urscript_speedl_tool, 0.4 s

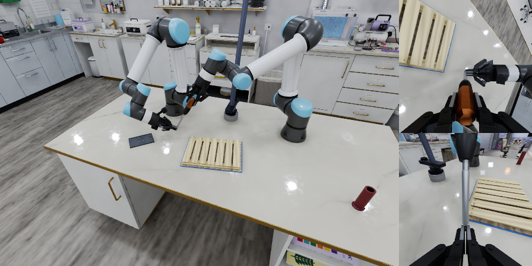R -175 709 1005, 84 54 10, 12 0 -99, 2. L -56 543 1019, -50 86 -7, -85 -51 -11, 29. Camera 805, -2 60 80, 100 3 0

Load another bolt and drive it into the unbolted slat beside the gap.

speedl(in_tool([0.005, 0.001, 0.005, 0.00, -0.11, 0.00]), a=5) # right
rq_move(254) # right
speedl(in_tool([0.001, -0.001, -0.001, -0.01, 0.01, 0.01]), a=5) # left
rq_move(225) # left
